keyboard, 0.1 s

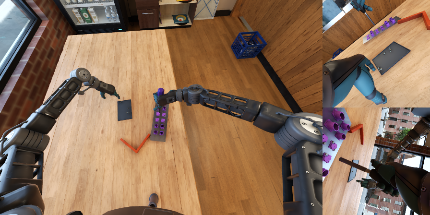R -40 532 318, -67 39 63, -71 -9 -70, 0, tips 66 95 79, 21 30 72, 5 27 65, -12 29 63. L -340 659 374, -14 99 -1, -99 -14 -5, 54, tips 15 0 124, 15 -94 125, 7 -43 74, -10 -40 66. Base. Head 7 66. Camera 707, 0 91 41, 100 0 0

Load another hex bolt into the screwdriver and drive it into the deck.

R> a2 r5 s7 i3 l1
